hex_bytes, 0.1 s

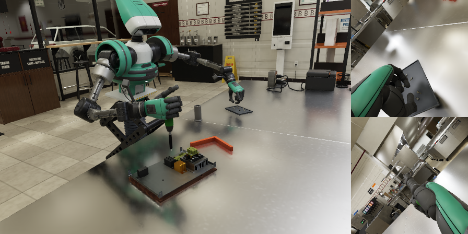R 8 233 887, 87 -6 48, 47 -10 -87, 0, tips 66 95 80, 22 46 77, 5 44 76, -11 41 75, -29 45 75. L 340 449 1494, 0 100 0, -47 0 88, 5, tips 17 -32 106, 18 -61 108, 7 -43 74, -10 -40 66, -21 -39 60. Base. Camera 484, -2 32 95, 100 6 0

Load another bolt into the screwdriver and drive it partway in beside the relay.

8018037FB7FB80D800FFF800800800800800800800800800800800800800800800800800806800800800F15800800800800800800800800800800800800800800800800800800
